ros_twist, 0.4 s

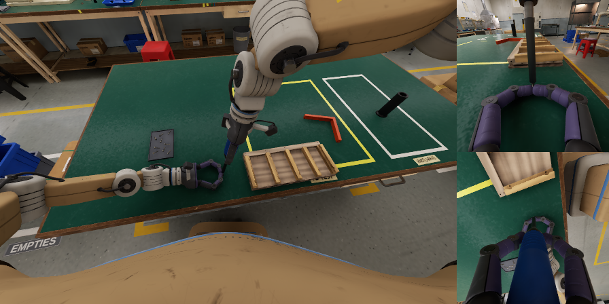R 340 -2 138, -3 19 -98, -98 17 6, 25, tips 0 -20 146, 0 22 146. L 334 18 8, 17 -97 -19, -99 -17 0, 0, tips 0 7 129, 0 -6 130. Base. Head 0 57. Camera 99 2 515, 54 0 -84, 0 -100 0

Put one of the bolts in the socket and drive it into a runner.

right_twist: {linear: {x: 0.002, y: 0.003, z: -0.014}, angular: {x: 0.00, y: 0.00, z: 0.00}}
right_gripper: {position: 0.010}
right_thumb: {thumb_x: 0.000, thumb_y: 0.000, thumb_z: 0.000}
right_index: {index_x: 0.000, index_y: 0.000, index_z: 0.000}
left_twist: {linear: {x: 0.000, y: 0.000, z: 0.000}, angular: {x: 0.00, y: 0.00, z: 0.00}}
left_gripper: {position: 0.000}
left_thumb: {thumb_x: 0.000, thumb_y: 0.000, thumb_z: 0.000}
left_index: {index_x: 0.000, index_y: 0.000, index_z: 0.000}
cmd_vel: {linear: {x: 0.000, y: 0.000}, angular: {z: 0.000}}
head: {pan: 0.00, tilt: 0.00}
